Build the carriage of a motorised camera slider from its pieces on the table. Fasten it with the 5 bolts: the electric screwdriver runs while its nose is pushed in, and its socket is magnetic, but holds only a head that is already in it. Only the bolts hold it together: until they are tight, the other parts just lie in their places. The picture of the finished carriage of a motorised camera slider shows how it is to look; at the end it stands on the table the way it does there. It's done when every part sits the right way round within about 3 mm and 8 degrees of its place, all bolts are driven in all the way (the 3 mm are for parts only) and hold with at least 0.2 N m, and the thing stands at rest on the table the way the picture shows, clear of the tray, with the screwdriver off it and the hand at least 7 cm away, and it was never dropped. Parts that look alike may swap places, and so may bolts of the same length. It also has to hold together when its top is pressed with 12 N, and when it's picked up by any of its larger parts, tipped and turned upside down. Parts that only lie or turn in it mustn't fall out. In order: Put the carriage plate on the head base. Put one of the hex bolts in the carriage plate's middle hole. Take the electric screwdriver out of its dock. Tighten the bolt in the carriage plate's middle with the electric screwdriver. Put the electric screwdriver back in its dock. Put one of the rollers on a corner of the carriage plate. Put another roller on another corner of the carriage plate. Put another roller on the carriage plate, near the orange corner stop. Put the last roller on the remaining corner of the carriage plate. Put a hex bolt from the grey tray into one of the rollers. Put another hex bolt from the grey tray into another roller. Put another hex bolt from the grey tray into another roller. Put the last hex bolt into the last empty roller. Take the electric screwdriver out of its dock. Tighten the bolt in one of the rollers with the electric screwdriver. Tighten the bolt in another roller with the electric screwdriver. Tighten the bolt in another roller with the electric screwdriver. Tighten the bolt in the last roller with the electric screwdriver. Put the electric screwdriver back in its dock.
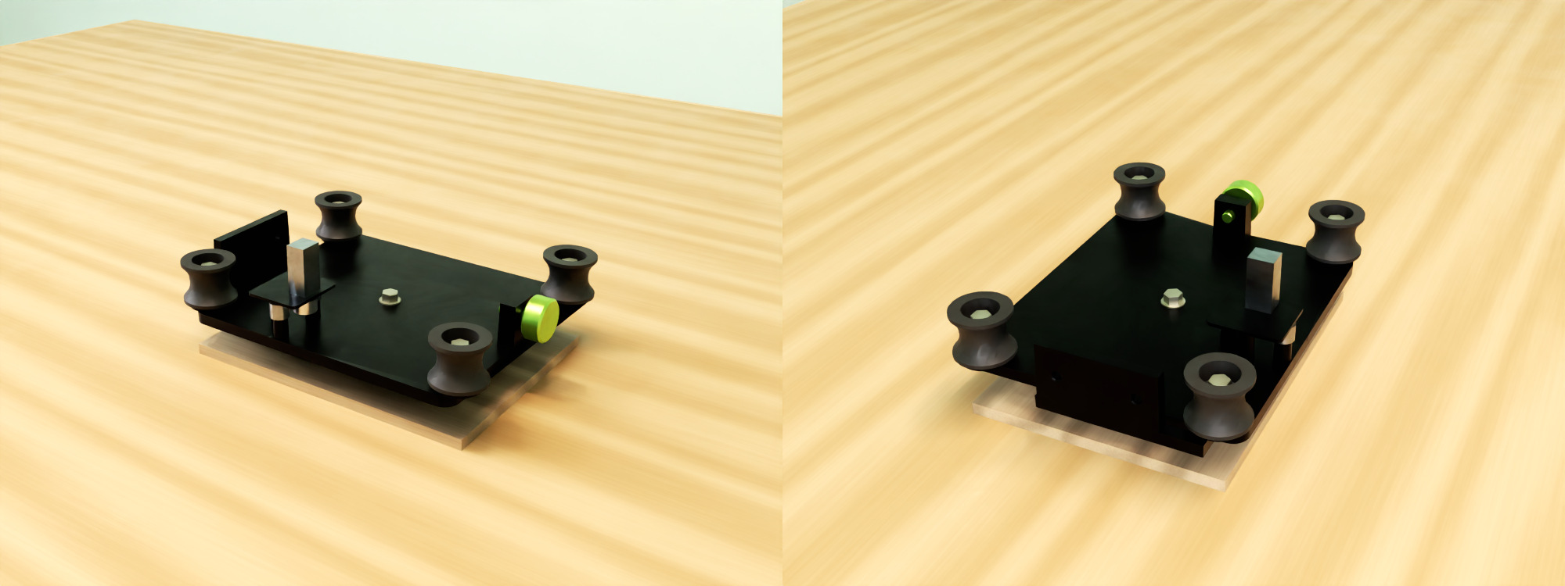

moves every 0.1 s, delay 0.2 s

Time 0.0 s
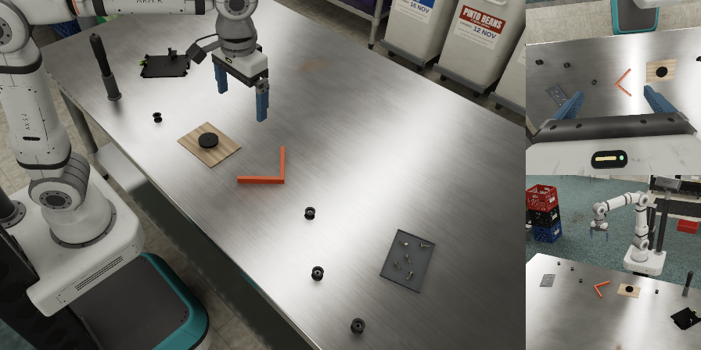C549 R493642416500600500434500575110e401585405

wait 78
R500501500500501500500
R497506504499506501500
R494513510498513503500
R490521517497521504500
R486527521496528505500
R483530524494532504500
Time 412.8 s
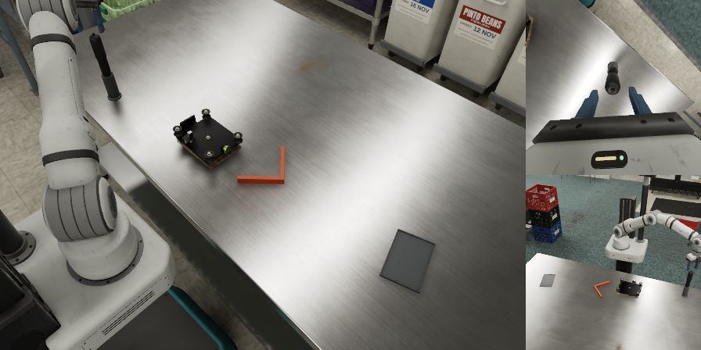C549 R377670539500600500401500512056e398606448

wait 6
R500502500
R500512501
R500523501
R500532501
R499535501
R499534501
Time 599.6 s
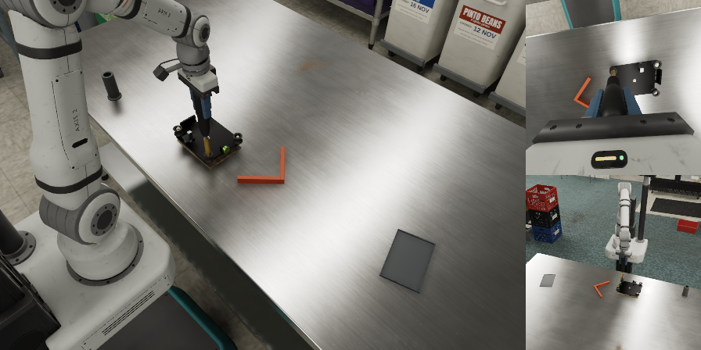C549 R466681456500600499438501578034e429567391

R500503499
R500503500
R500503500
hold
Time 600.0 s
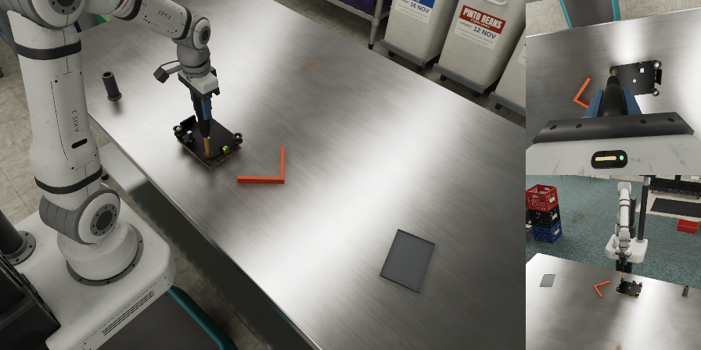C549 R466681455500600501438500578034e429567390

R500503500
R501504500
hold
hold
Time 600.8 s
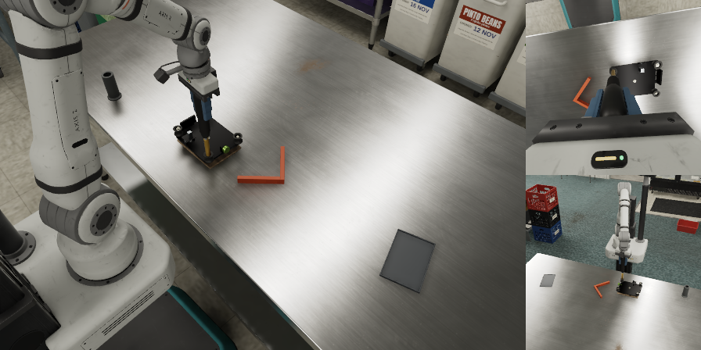C549 R466682456500600500438500578034e429567391

hold
hold
hold
hold
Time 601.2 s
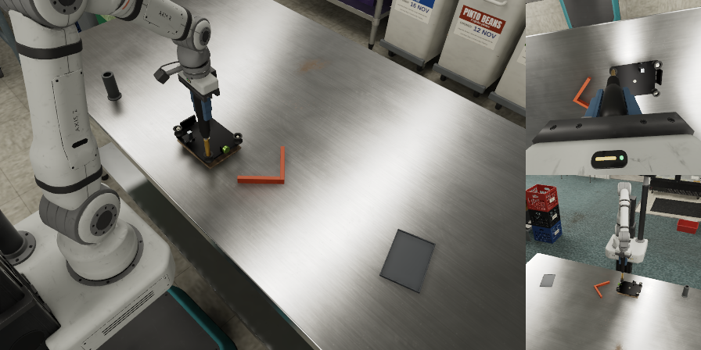C549 R466682456500600500438500578034e429567391

hold
hold
hold
R500504500
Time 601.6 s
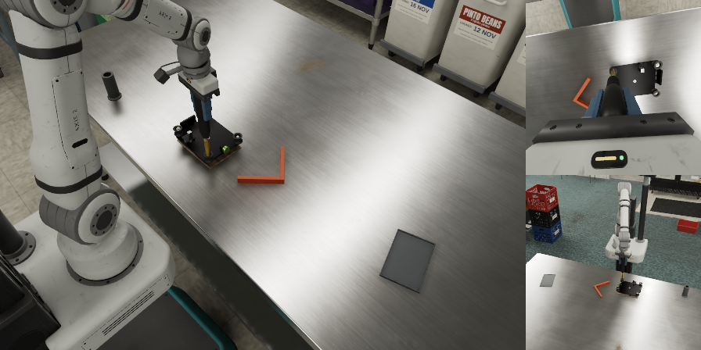C549 R466682456500600500438500578034e429567391

R500506500
R500506500
R501506500
R500507500
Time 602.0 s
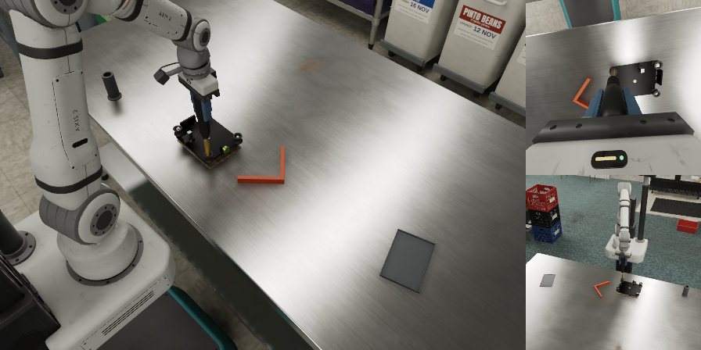C549 R466683456500600500438500578034e429567391

R500507500
R500508500
hold
R501508499
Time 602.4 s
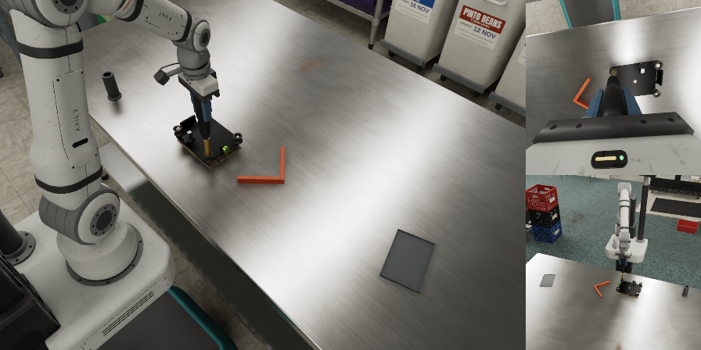C549 R466683456500600500438500578034e429567392

hold
R500508500
R500508500
hold
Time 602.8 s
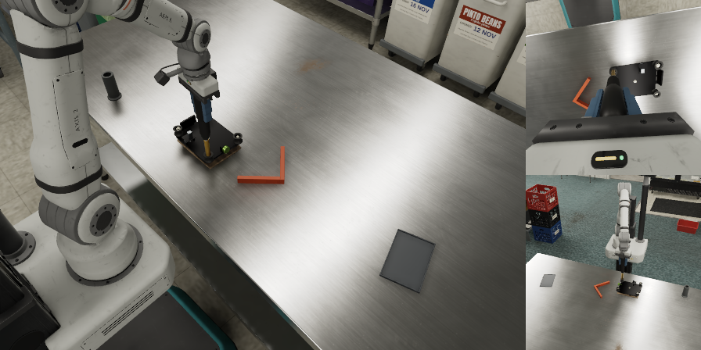C549 R466683455500600501438499578034e429567392

R501508500
R501509500
hold
hold
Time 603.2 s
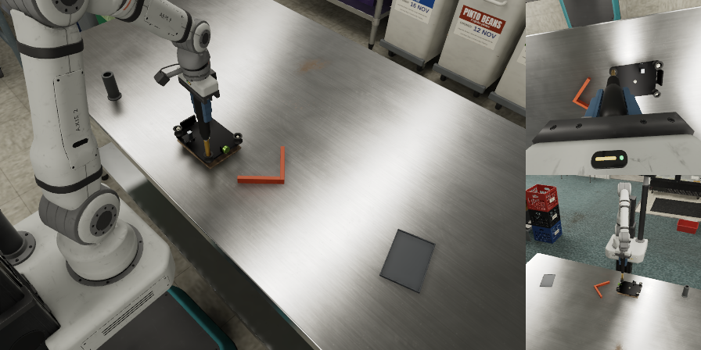C549 R466684456500600500437500578034e430567392

hold
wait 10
R500508500
R500505499500498500500
R501497499500496500500
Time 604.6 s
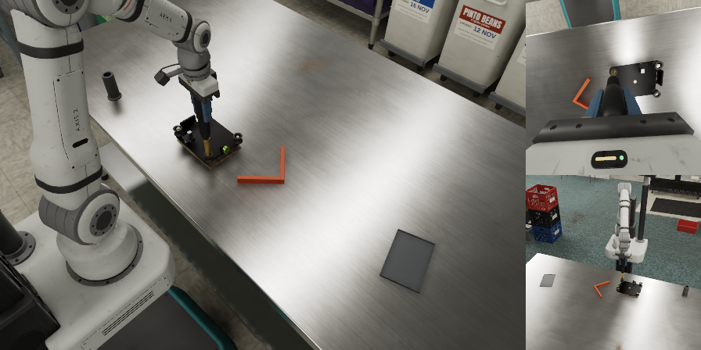C549 R466684456500600500438500578034e430567392

R501470499
R501446499
R500454498500499499500
R500481499
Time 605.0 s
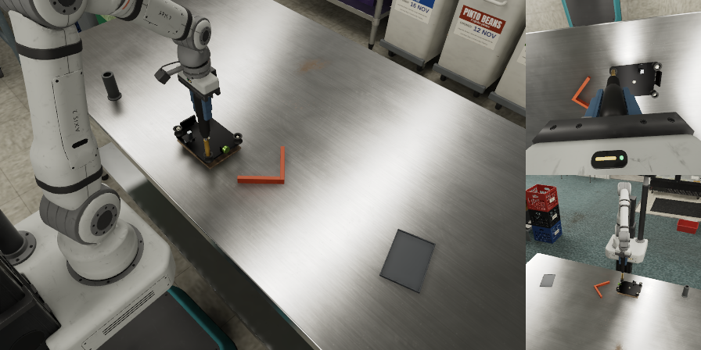C549 R466676456500600500435500576034e426566386

hold
hold
hold
hold
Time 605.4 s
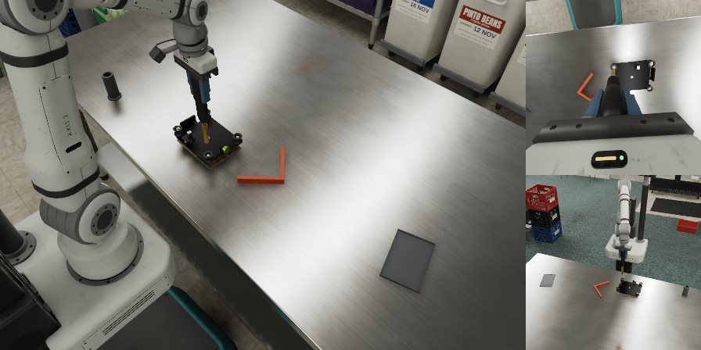C549 R466668455500600500434500575034e425565384

hold
hold
hold
hold
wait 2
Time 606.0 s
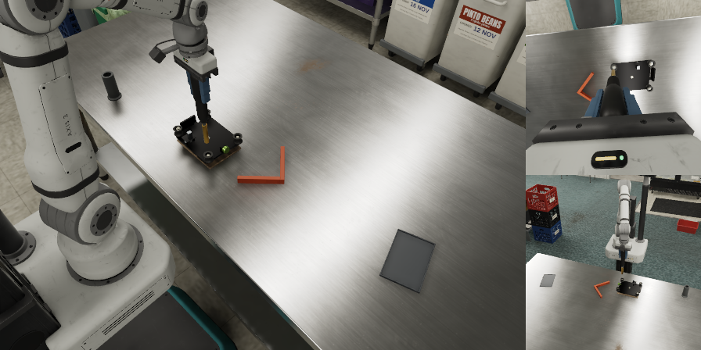C549 R466668455500600500434500575034e425565384

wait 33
R499499501
R494498506500498500500
R487497513500495500500
R477495523500491500500
R470495531500488500500
R465494535500487500500
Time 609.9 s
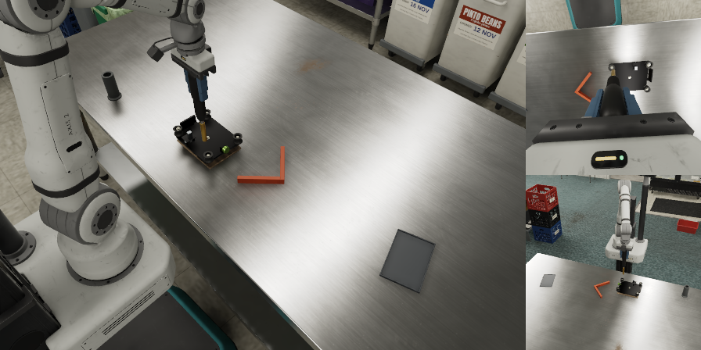C549 R462668459500600500431500572034e425566386

R464493536500486501500
R467493534501487501500
R471494530501489501500
R479495523501492500500
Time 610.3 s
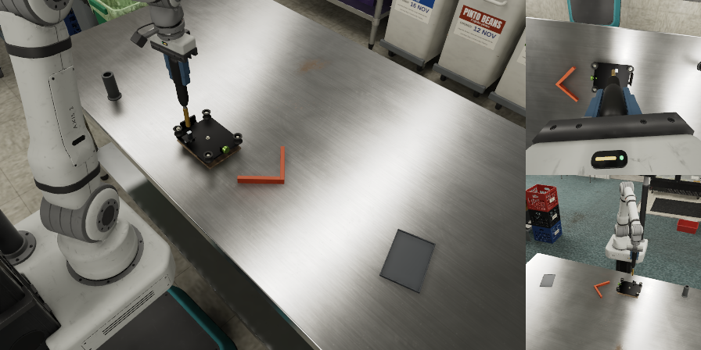C549 R450666472501600500420501559034e424567392

R485497516500494500500
R492498508
hold
hold
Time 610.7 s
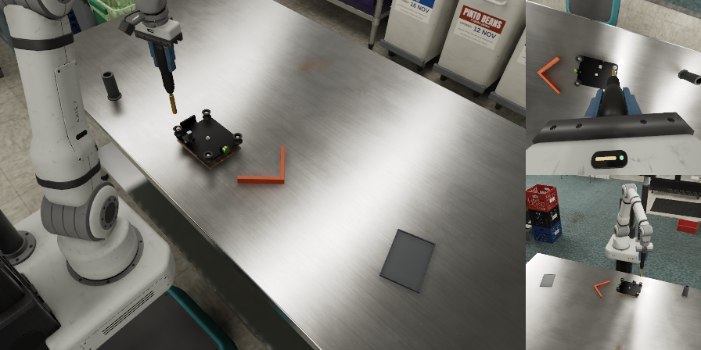C549 R441664482500600500413500549034e423568399

hold
hold
hold
hold
hold
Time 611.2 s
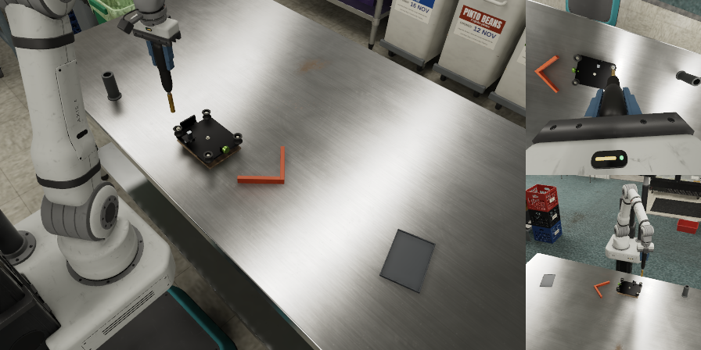C549 R440664483500600500412500548034e423569399

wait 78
R503502499
R506506498
R509511497
R510515497
R510519497
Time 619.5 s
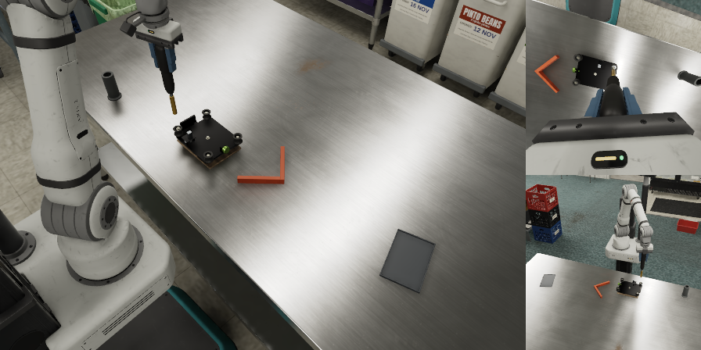C549 R442667482500600500412500548034e423569400

R509521497
R505521498
R501521500
R499519500
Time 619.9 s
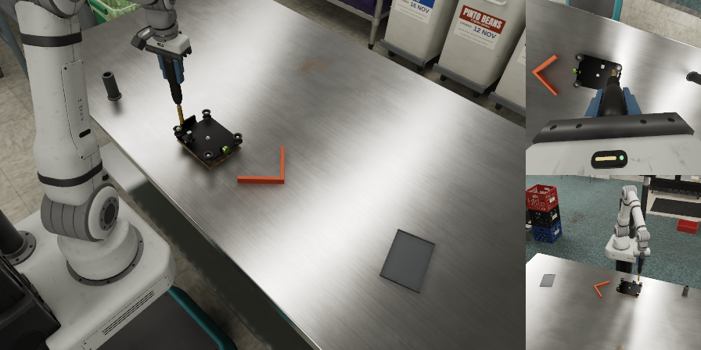C549 R446676481500600500412500548034e425570403

R500516500
R500512500
R500511500
R500507500
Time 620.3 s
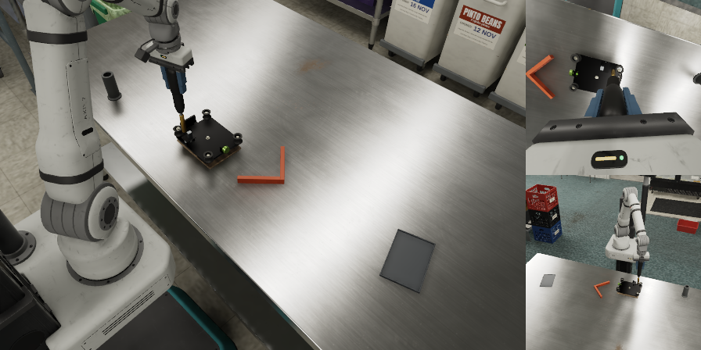C549 R446683481500600500412500548034e426572407

R501504500
R500501500
hold
R499500499
